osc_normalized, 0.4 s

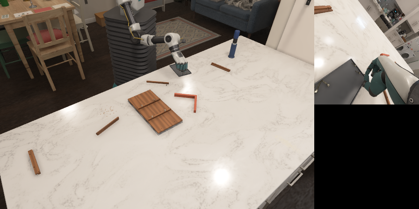R 591 -442 26, 0 -15 -99, 90 -44 6, 0, tips 18 40 106, 19 53 108, 7 44 71, -10 40 63, -21 40 57. Base. Camera 956 -1608 832, -31 67 -67, 91 41 -1

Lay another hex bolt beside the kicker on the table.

[-0.132, -0.273, 0.038, -0.176, 0.082, 0.366, 1.00, 0.000, 0.000, 0.000, 0.000, 0.000, 0.000, 0.000, 0.000, 0.000, 0.000, 0.000, 0.006, -0.001, 0.000, 0.007, 0.000, 0.000, 0.000]
